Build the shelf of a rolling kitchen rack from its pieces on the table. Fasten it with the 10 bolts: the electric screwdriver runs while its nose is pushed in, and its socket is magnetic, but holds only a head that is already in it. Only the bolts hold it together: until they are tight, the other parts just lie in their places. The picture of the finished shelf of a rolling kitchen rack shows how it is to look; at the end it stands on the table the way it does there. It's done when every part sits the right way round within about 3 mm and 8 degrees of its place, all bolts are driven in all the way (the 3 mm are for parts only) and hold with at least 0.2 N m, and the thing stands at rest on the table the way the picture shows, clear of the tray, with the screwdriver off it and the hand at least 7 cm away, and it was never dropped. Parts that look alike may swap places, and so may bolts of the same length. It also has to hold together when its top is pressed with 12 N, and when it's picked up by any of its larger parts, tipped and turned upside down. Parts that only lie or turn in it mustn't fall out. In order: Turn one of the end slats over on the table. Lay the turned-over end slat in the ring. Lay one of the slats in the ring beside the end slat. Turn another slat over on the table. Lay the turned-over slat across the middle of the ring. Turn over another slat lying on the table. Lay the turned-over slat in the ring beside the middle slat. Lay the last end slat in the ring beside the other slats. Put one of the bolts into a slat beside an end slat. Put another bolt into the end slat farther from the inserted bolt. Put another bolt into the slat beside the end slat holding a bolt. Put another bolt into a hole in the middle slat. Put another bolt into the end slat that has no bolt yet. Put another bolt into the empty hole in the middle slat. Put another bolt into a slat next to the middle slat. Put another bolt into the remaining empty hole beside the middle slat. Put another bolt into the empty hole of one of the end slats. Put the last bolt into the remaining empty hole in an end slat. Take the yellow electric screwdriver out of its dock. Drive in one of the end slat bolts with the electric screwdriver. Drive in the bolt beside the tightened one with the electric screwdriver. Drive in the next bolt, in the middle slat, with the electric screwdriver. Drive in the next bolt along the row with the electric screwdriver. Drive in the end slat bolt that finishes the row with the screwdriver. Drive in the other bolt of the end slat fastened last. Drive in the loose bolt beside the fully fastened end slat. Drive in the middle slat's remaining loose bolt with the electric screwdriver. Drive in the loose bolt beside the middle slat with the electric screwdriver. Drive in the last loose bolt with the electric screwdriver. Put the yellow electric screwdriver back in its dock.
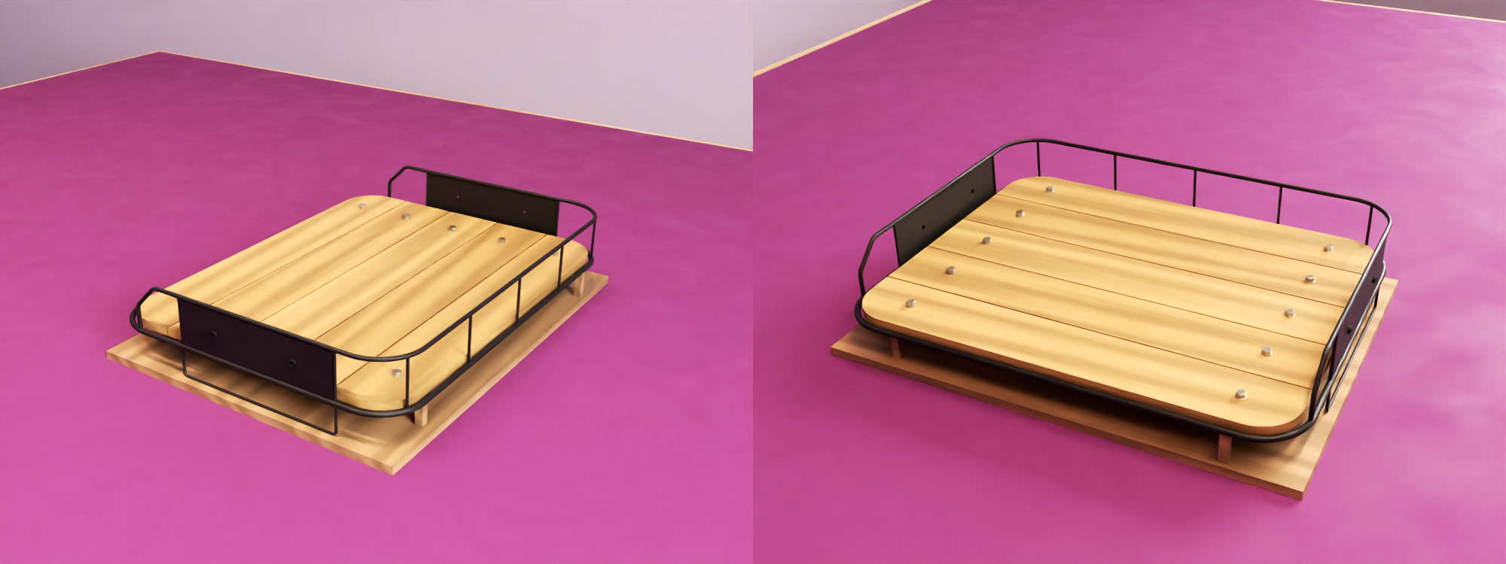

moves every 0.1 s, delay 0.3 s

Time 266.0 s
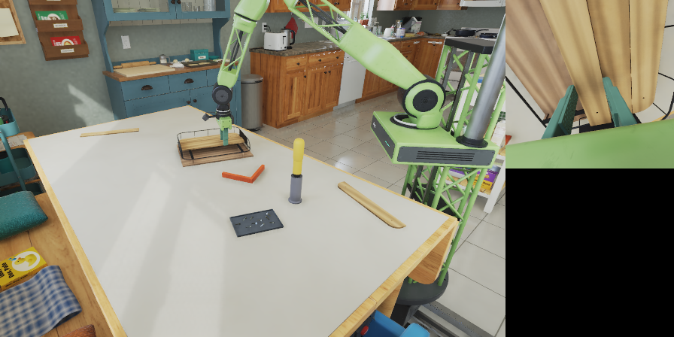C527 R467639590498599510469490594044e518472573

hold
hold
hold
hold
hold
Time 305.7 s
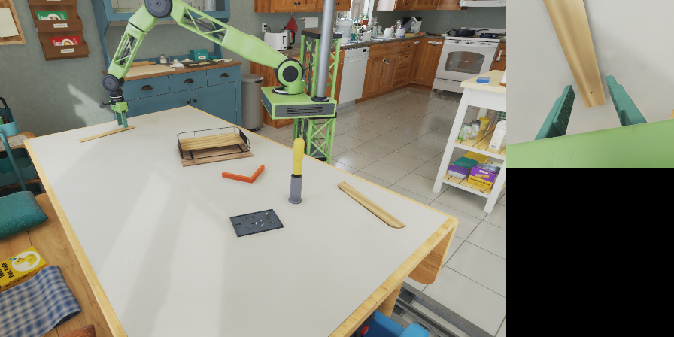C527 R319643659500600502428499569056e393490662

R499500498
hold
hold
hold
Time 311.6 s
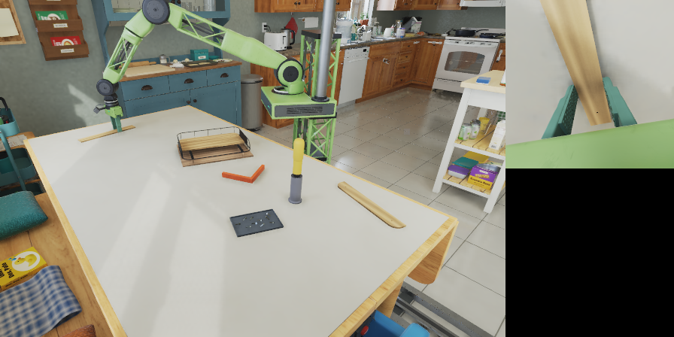C527 R315647654500600502428498569044e391496658

R500470501
R500478500
R500484499
R500484499
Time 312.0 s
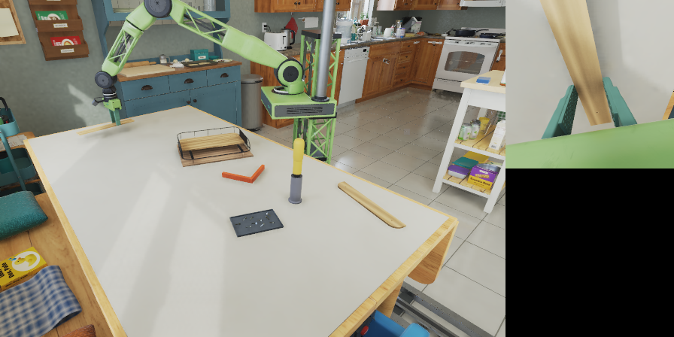C527 R315636654499600502428498569044e395488659

R501478500
R501472499
R501471499
R500478499
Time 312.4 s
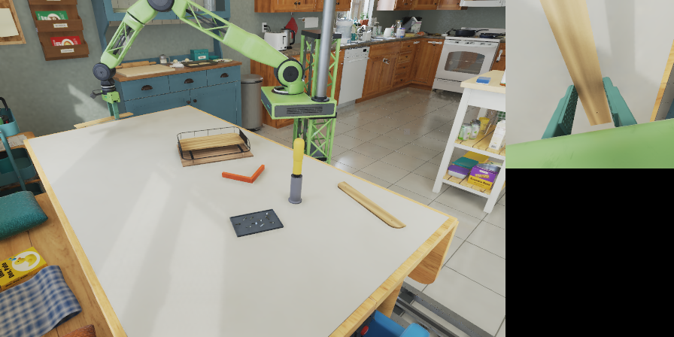C527 R315627654499600502428498569044e398483659

R499489500
R500495500
hold
hold
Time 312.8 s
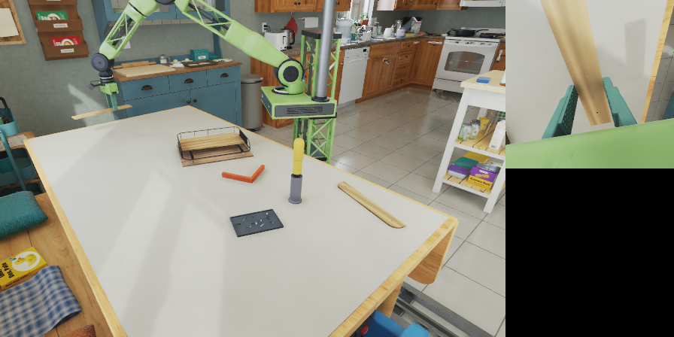C527 R315616654499600502428498569044e402476659

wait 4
B499501500
B497504499
B495509498
B491514497
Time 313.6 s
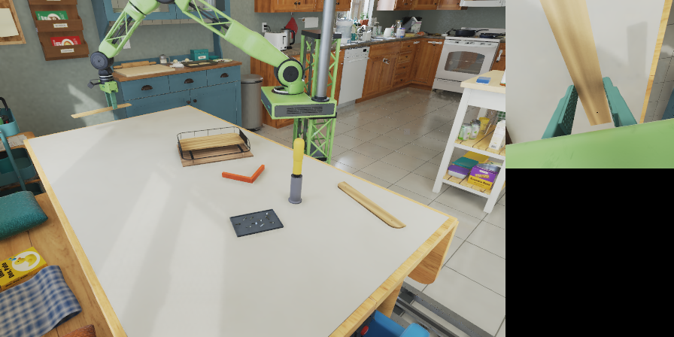C527 R315615654500600502428498569044e402475659

B487519495
B484525494
B480530493
B477534492
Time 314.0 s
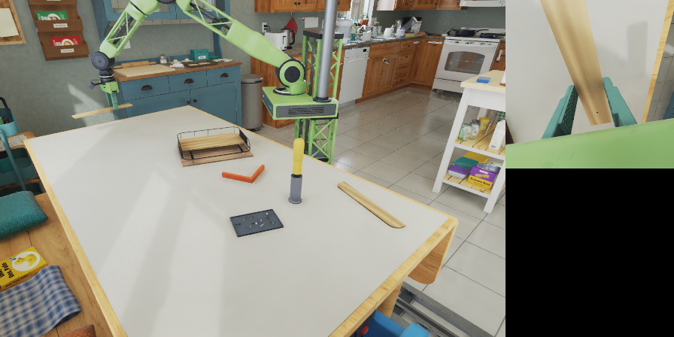C527 R318615652500600502428499570044e407475655

B475538491
B472542490
B468545489
B465548488
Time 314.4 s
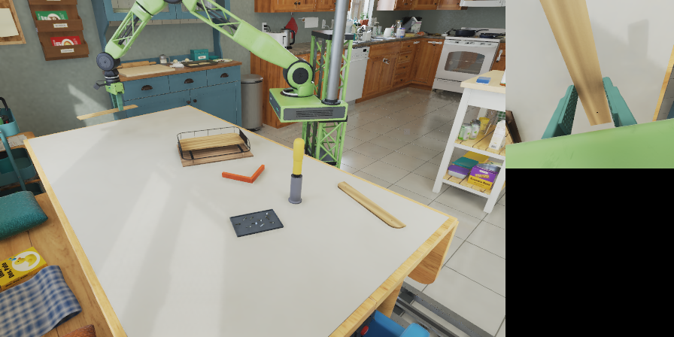C527 R327615646500600502430498571044e414475648

B464551488
B462554488
B459555487
B457556486
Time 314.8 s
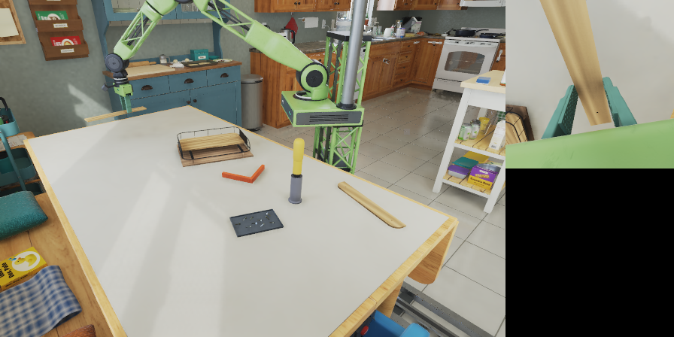C527 R342615636500600502432498573044e429475636

B456557486
B455557486
B454556485
B453556485
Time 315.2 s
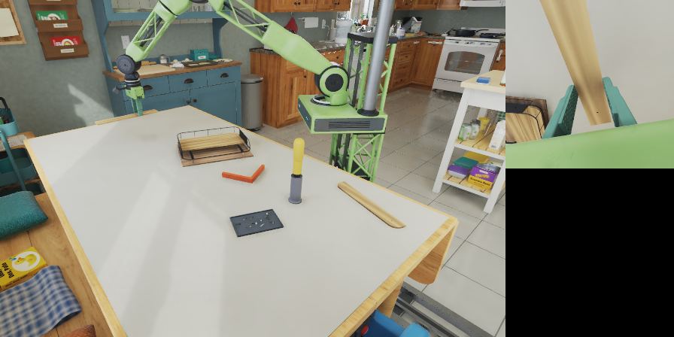C527 R361615623500600502435498576044e448475619

B453555486
B454553487
B455551487
B455549487
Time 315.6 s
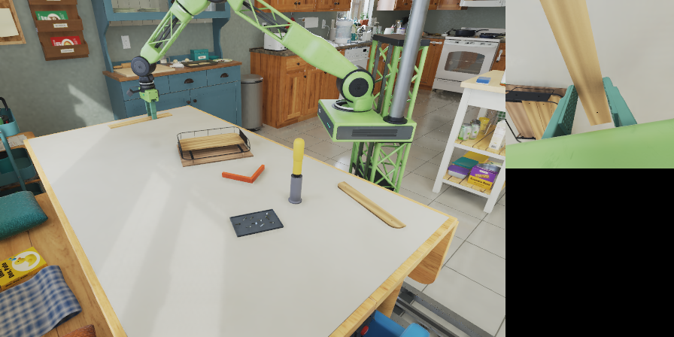C527 R382615609500600502439498579044e469475602

B457547487
B459544488
B461540489
B464537490
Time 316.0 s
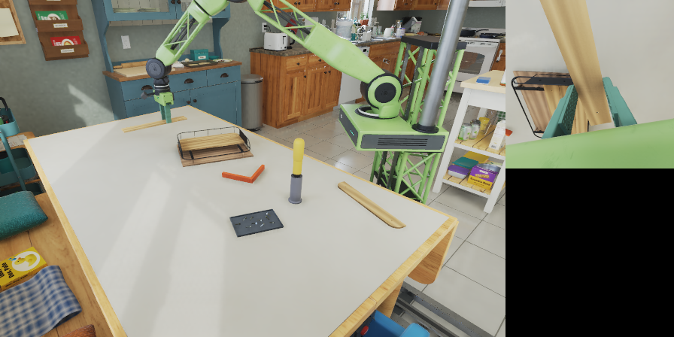C527 R405615595500600502442498582044e494475581

B467533491
B471529492
B475525493
B478521494
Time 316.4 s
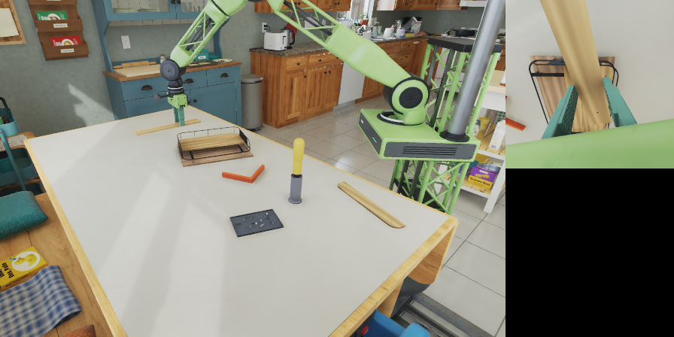C527 R420615585500600502445498583044e506475571

B482517495
B487513496
B491508498
hold
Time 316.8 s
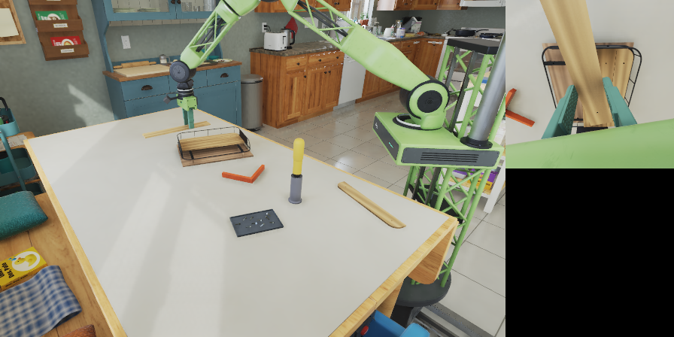C527 R431615578500600502446498584044e517475562

hold
hold
hold
hold
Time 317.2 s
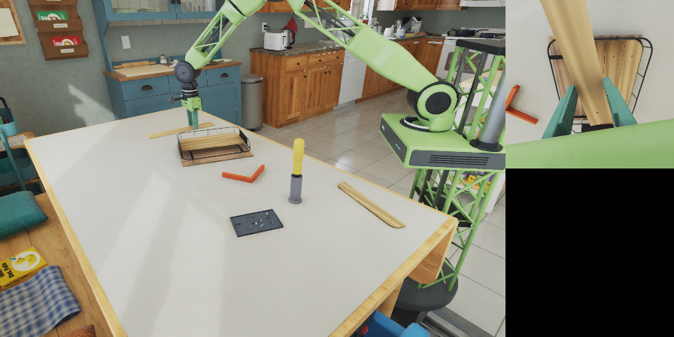C527 R435615576500600502447498585044e521475559

hold
hold
hold
hold
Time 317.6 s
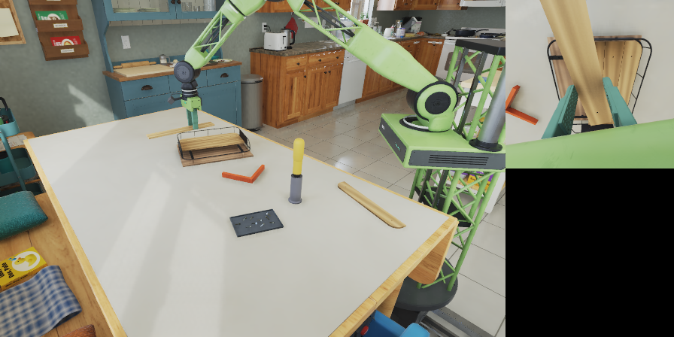C527 R435615576500600502447498585044e520475559

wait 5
R502500500
R509501501501502500500
R519503502501504500500
R531504504502506501500
R541505505503508501500
R547504504503509500500
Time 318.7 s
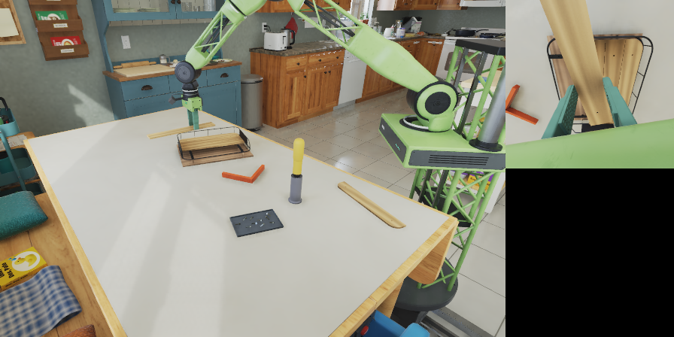C527 R436615576500600503448498585044e521474559

R547507504502509500500
R544508504501509500500
R538510504501508500500
R525514502501505500500
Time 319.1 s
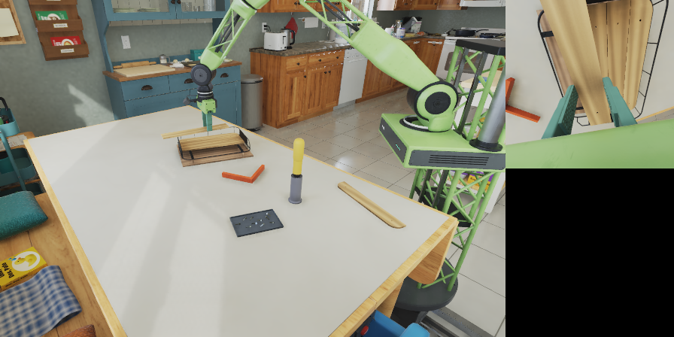C527 R453618578499600506458494590044e527466560

R513518501500502500500
R505516500500501500500
R502510500
R500505499
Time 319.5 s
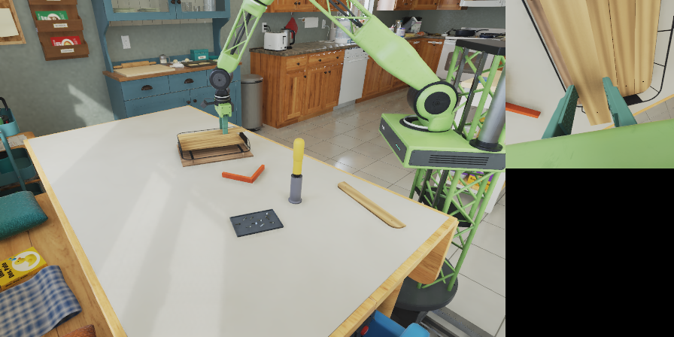C527 R469622579499600508468492594044e531461562

R500502500
hold
hold
hold
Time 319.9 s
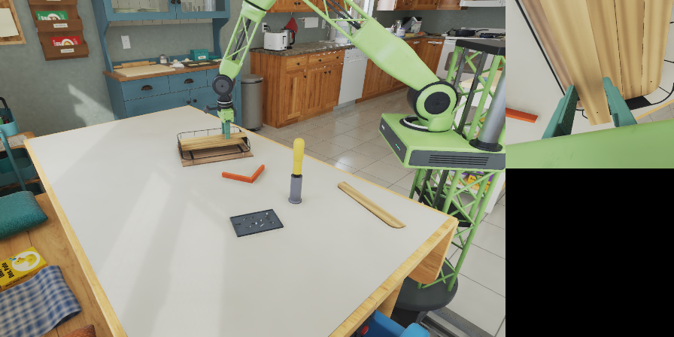C527 R470627579499600508469492595044e529464562

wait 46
R500501500
R500502500
R500505500
R500510500
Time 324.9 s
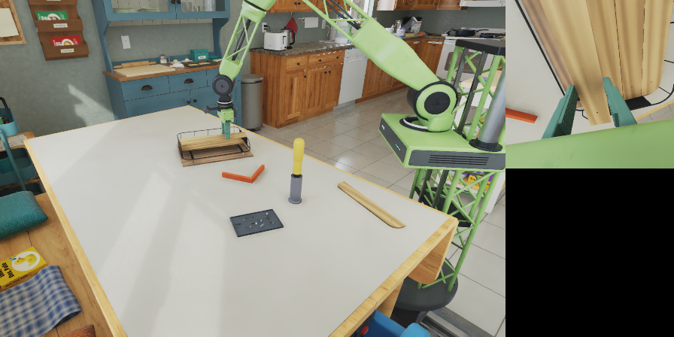C527 R470628579499600508469492595044e529464562

R500514500
R500516500
R500515500
R500513500
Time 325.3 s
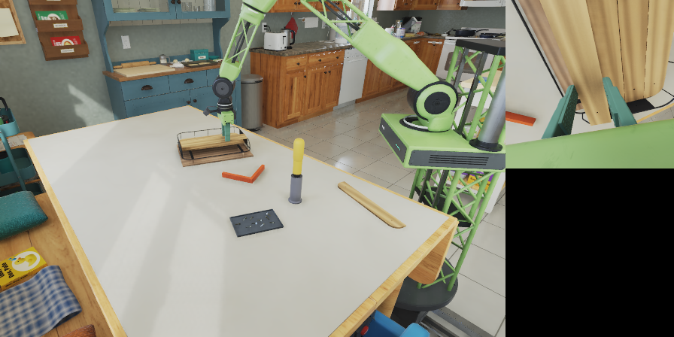C527 R470631579499600508469492595044e528466563

R500510500
R500506500
R500503500
hold
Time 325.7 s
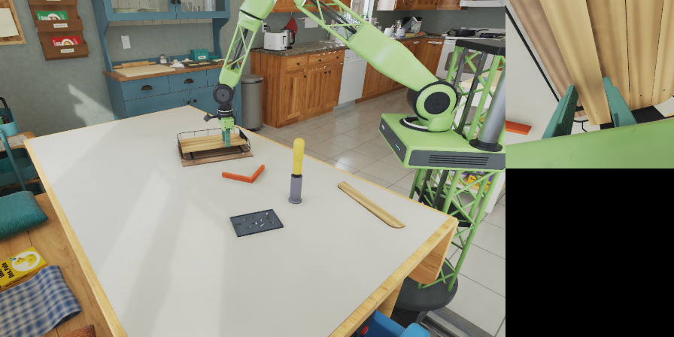C527 R470637579499600508469492595044e524471563

hold
hold
hold
hold
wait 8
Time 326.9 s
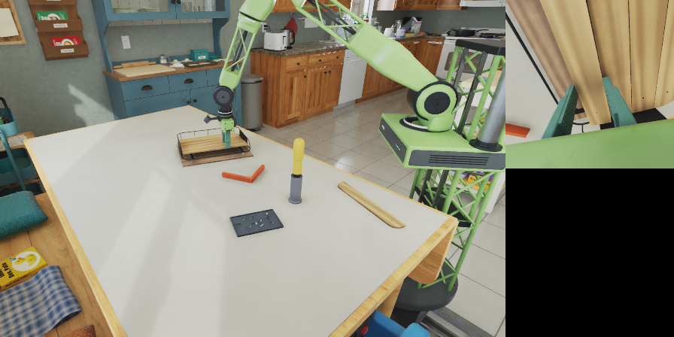C527 R470638579499600508469492595044e524472564

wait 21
R500500501
R500501501
R500502501
R500503500
R500503500
R500503500
hold
hold
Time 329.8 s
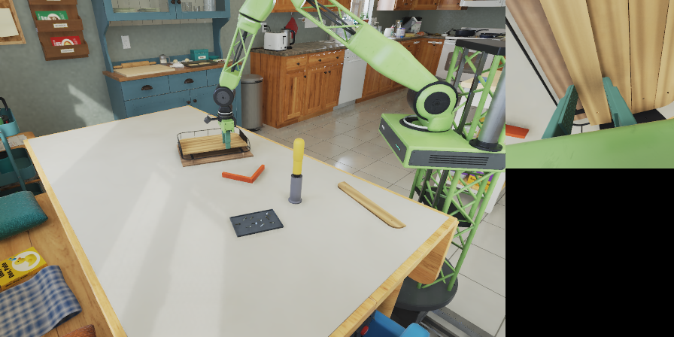C527 R470639580499600508469492595044e523473564

hold
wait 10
R500500500500500500514
R500500500500500500505
hold
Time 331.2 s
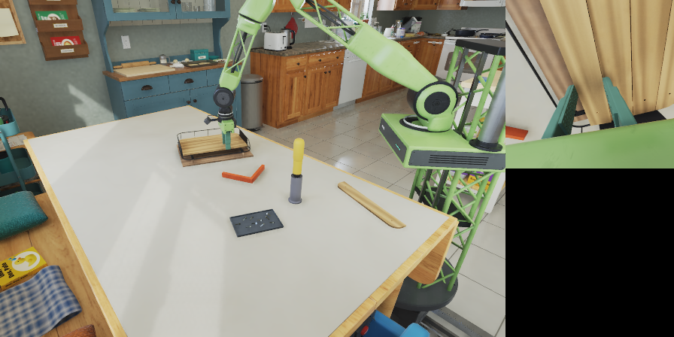C527 R470640580499600508469492595044e523473564

hold
R500500500
R500496500
R500491500
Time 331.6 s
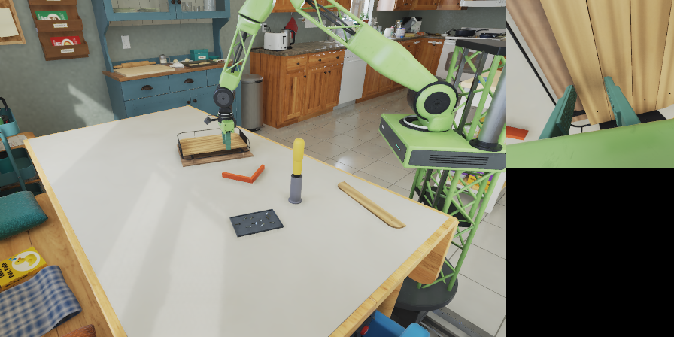C527 R470640580499600508469492595049e523473564

R500481500
R500471500499500500504
R501461500
R502456501498500500503
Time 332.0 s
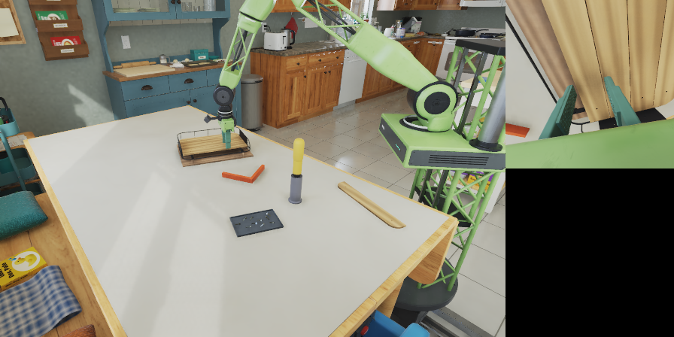C527 R470637580499600508469492595049e524472564

R504452501497500499500
R504453502497500499500
R503463501497500499500
R502476501
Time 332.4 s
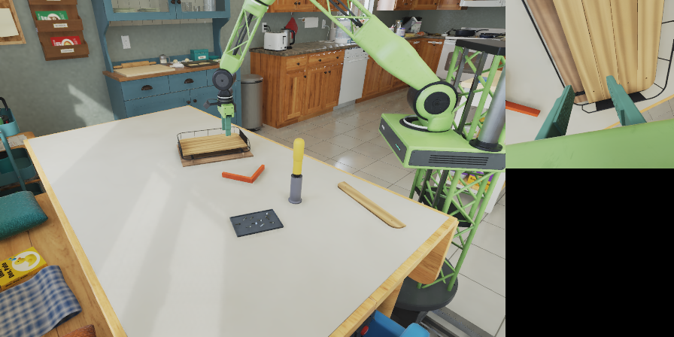C527 R471620580499600505469495595056e532461563

R501490501499500499500
R500497500
hold
hold
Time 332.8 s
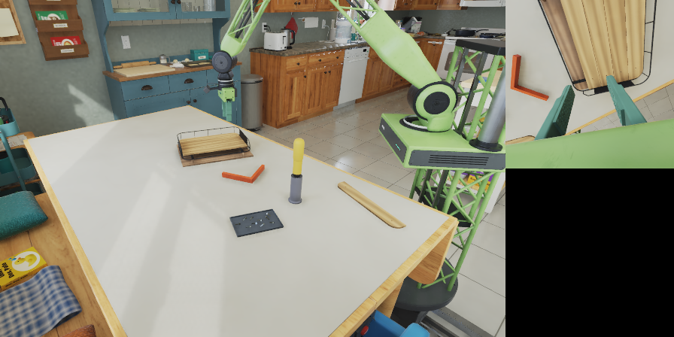C527 R472606580500600502469498595056e541451563

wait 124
R500497500
R500489500
R500478499
R499465499
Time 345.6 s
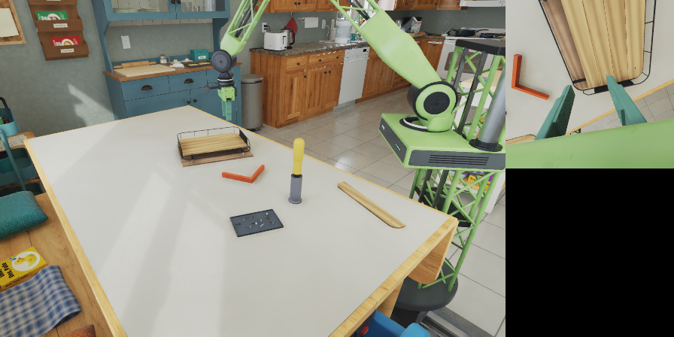C527 R472605580500600502469498595056e541450563

R499456500
R501452501
R501457501
R501468500
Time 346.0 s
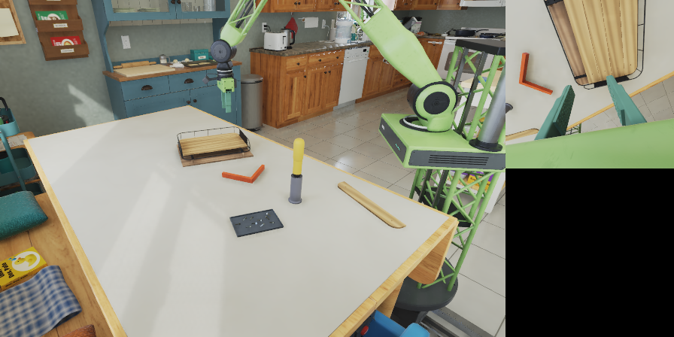C527 R472591580500600502469498595056e549442561

R500479499
R500491499
hold
hold
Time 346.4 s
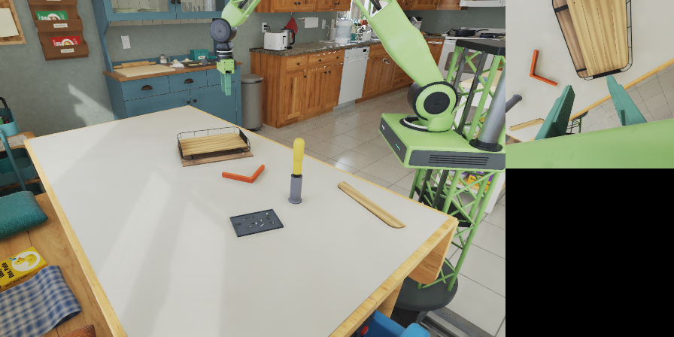C527 R473577580500600502469498595056e555436559

R500500500
hold
hold
hold
hold
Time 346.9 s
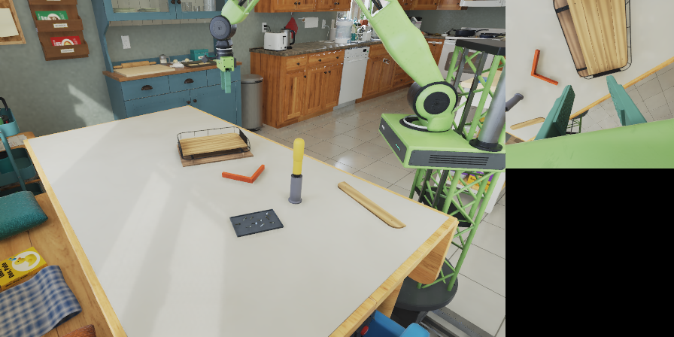C527 R473576580500600502469498595056e556435559

B501500502
B502498505
B503496509
B506495512
B508493517
B509491521
B511489525
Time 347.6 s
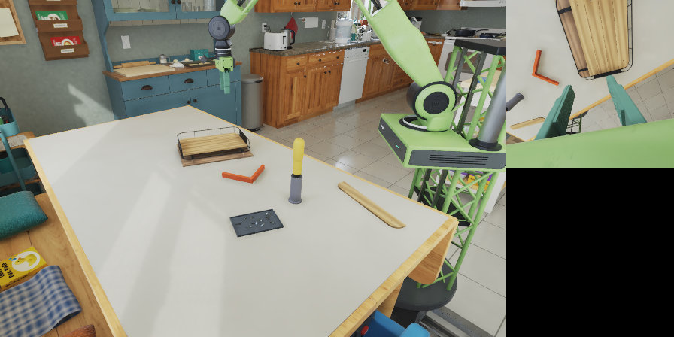C527 R471576578500600502468498595056e555435558

B512487528
B514485532
B516482536
B517479539
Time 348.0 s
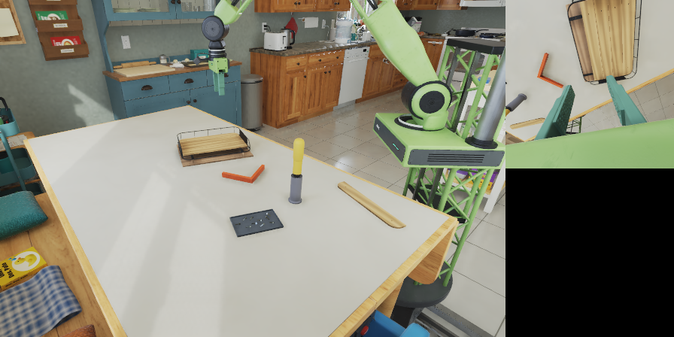C527 R464576568500600502461498592056e549435553

B519476542
B520473546
B521469549
B522466552
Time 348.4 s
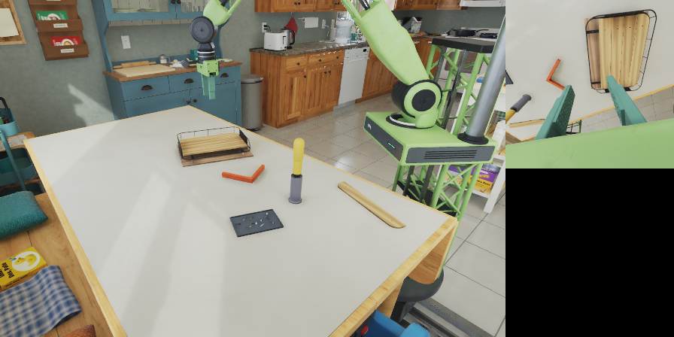C527 R455576553500600502451498587056e540435548

B523462554
B522458557
B522454559
B522450562
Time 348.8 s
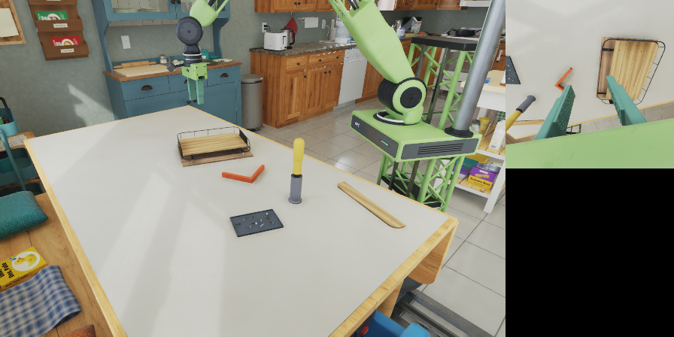C527 R447576536500600502440498580056e533435543

B520446564
B518442565
B516439567
B514436569
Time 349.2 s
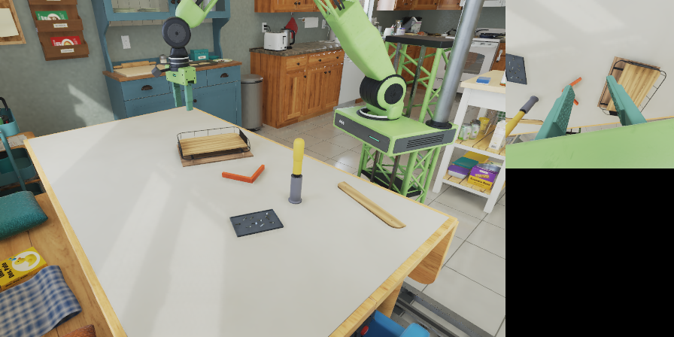C527 R439576513499600502425498566056e521435537

B511433570
B507431570
B504429571
B500428572
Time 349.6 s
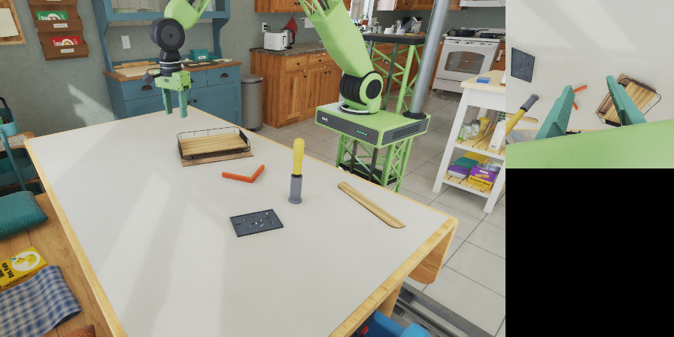C527 R438576494499600502413498549056e514435535

B496428572
B492428572
B488429572
B485431572
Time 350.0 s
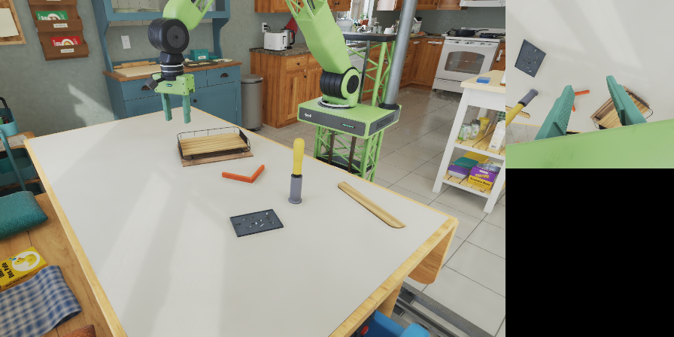C527 R443576482499600502405498532056e511435536

B481433571
B478435570
B475438569
B472442568
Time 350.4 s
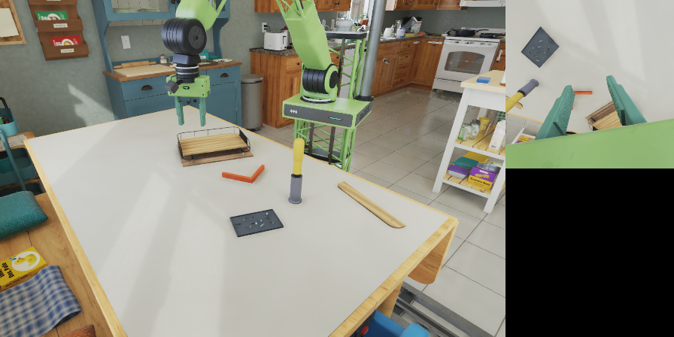C527 R457576474498600501401498511056e510435542

B471446567
B471450565
B470455562
B469459560
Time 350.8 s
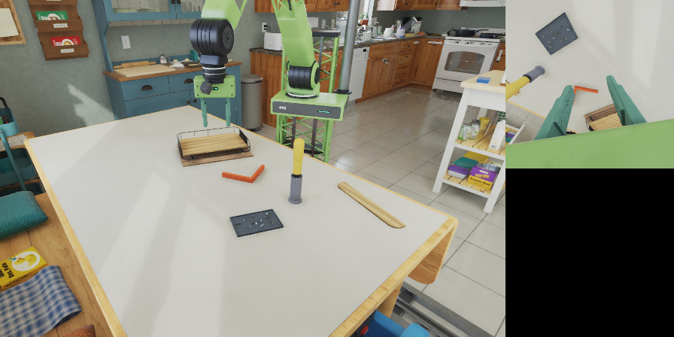C527 R476576473498600501401498489056e514435551

B469463558
B469467556
B471470553
B473473550
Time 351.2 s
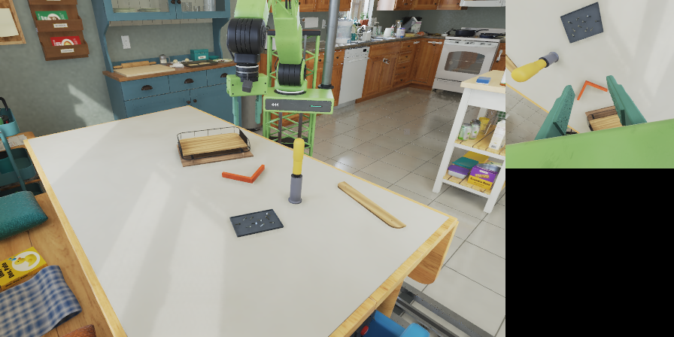C527 R502576478498600500405498468056e524435564

B474478547
B475481545
B477483541
B480486537
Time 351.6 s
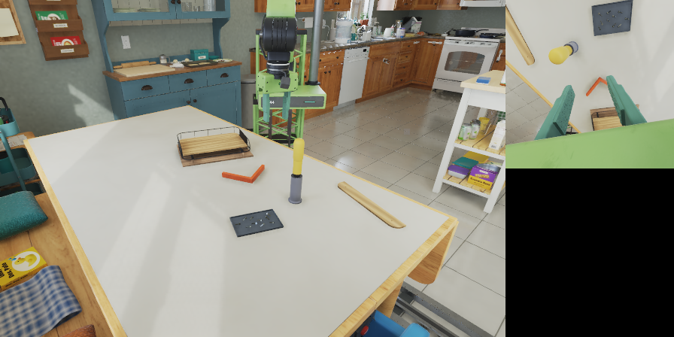C527 R521576486498600500410498456056e530435572

B482488534
B484490531
B486492527
B488494522
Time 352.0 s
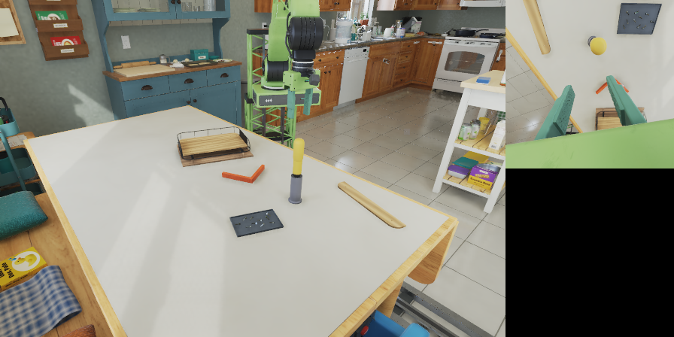C527 R540576495498600500417498445056e538435581

B490495518
B492496515
B495497511
B497498507
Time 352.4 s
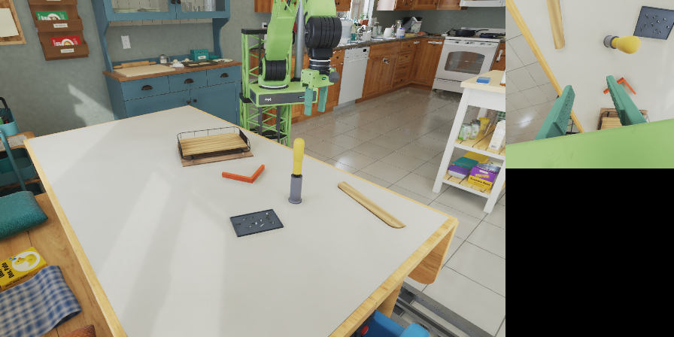C527 R553576502498600500422498438056e543435588

hold
hold
hold
hold
